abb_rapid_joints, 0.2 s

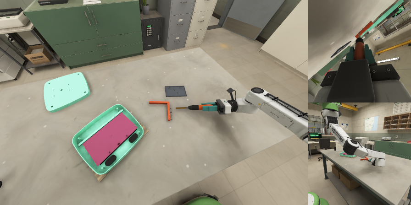R joints 96 60 -103 79 140 -69 111, 715 -221 820, 43 85 -28, -69 52 51, 30. Torso joints 445. Base. Head -20 56. Camera 509 171 1354, 52 -19 -83, -34 -94 0
MoveAbsJ [95.6,60.1,-102.6,79.1,139.9,-68.8,110.7], vmax, fine, tool0;
g_MoveTo 30.3;
Set_torso [445.0];
Set_base [0.0,0.0,0.0];
Set_head [-19.9,56.1];

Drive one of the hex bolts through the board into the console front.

MoveAbsJ [94.9,57.7,-99.7,78.2,137.1,-71.1,101.0], vmax, fine, tool0;
g_MoveTo 0.0;
